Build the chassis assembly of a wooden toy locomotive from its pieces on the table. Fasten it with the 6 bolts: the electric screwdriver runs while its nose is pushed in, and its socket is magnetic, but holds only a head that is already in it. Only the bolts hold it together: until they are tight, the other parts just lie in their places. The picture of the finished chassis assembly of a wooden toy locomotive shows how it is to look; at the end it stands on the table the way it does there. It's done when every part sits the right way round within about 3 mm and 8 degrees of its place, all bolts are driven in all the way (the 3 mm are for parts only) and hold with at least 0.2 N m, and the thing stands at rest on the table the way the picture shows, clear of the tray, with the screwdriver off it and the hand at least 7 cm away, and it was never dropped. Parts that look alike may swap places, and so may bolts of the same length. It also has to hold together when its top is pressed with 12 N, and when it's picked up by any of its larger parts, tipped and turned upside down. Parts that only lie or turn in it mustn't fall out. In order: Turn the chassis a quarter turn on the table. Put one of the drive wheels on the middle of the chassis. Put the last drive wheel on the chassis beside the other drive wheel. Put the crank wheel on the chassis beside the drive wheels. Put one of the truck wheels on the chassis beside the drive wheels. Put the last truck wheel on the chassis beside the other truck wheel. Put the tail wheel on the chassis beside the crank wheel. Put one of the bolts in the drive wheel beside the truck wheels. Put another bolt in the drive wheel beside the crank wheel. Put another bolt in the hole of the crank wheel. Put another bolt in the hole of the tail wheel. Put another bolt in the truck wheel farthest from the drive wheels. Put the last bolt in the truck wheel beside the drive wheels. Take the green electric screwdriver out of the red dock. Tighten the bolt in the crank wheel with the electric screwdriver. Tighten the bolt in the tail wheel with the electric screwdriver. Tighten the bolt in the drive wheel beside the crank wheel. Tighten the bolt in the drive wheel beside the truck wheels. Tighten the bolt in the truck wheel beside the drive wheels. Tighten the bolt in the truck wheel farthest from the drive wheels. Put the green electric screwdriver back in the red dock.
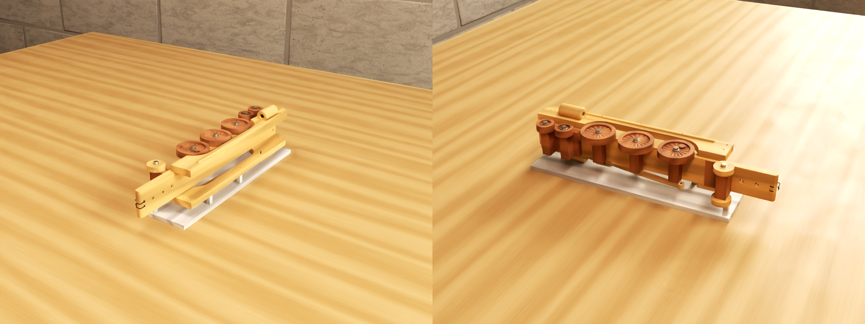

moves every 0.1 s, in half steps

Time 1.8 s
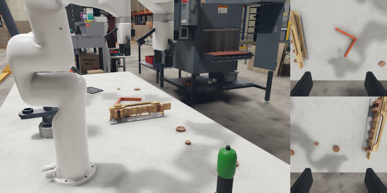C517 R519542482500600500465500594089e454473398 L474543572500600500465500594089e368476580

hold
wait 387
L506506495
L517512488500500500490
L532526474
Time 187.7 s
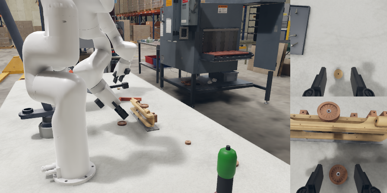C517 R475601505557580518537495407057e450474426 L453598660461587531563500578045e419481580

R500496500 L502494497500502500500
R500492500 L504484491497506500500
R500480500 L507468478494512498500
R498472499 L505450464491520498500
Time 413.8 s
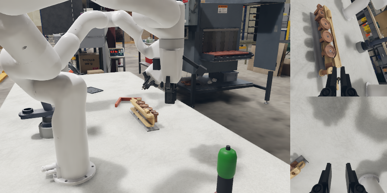C517 R522561435501600500473500404026e435481374 L501581552455545423433426497006e443499578

L516500398449524457500
L512502397449522457500
L510502396449520455500
L507502396449520455500
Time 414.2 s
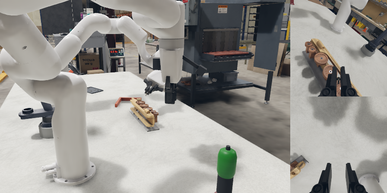C517 R522561435501600500473500404026e435481374 L504581529452529417416457533006e447504577

L503506405454516458500
L502508414457510461500e519524484
L500514433467506471500
L500518460480504480500
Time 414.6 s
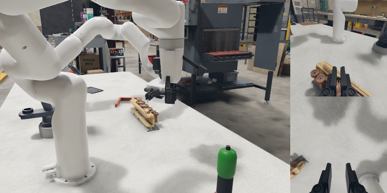C517 R522561435501600500473500404026e435481374 L505583510450516415413496550006e452509575

L499520482490502490500
L502514494
L500508497
L500502500500498500500
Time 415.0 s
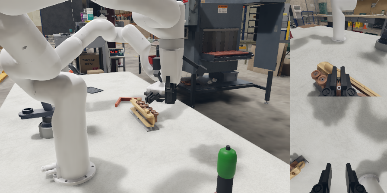C517 R522561435501600500473500404026e435481374 L505586509450515415414500550006e453512575

hold
hold
L502500501
hold
hold
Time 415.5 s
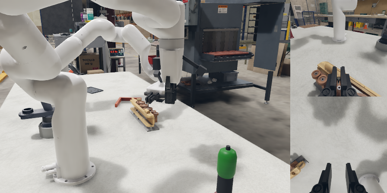C517 R522561435501600500473500404026e435481374 L505586509451515414413500550006e453512575

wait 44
L500502500
L500504500502500501500
L497508500500500503500
L497510500500500503500
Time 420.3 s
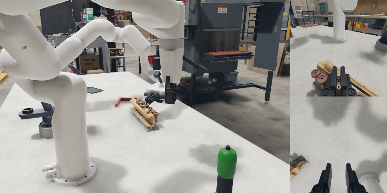C517 R522561435501600500473500404026e435481374 L505586509451515414413499550006e453512575

L499512502500500503500
L502508501
L500506500
hold
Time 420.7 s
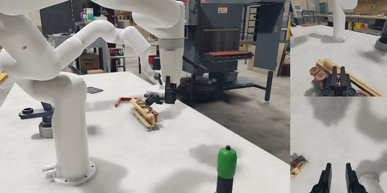C517 R522561435501600500473500404026e435481374 L505589509451515414413498550006e454514575

hold
hold
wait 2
Le498508526
hold
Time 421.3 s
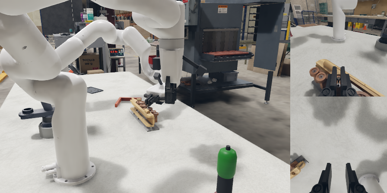C517 R522561435501600500473500404026e435481374 L505589509450514414413498550006e454514577

L500502503502500501500
L500498497
hold
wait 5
L502500501
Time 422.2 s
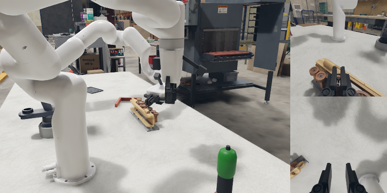C517 R522561435501600500473500404026e435481374 L505589509450515415413497550006e454515578

hold
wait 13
L500502500
hold
L500504500
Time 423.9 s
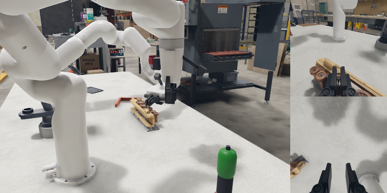C517 R522561435501600500473500404026e435481374 L505589509450515415413497550006e454515578

hold
L500504500
L500504500
L500504500
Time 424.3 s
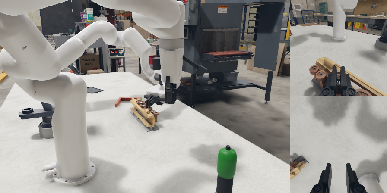C517 R522561435501600500473500404026e435481374 L505590509450515415413497550006e454515578

L500502500
L500502500
L500504500
L500504500
